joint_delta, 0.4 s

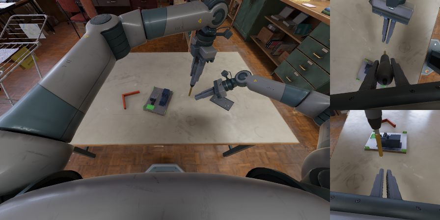R joints 61 59 -78 97 -60 50 -55, 590 -217 89, 7 77 -64, 95 -23 -18, 9. L joints 95 -6 -85 74 -87 96 5, 586 -162 261, 0 1 -100, -96 -26 -1, 34. Torso joints 694. Base. Head -1 56. Camera 127 -4 646, 55 0 -84, -1 -100 0

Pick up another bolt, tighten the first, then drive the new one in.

R555497453470484555698501 L501591506604510507515490 T501 B500500500 E499500
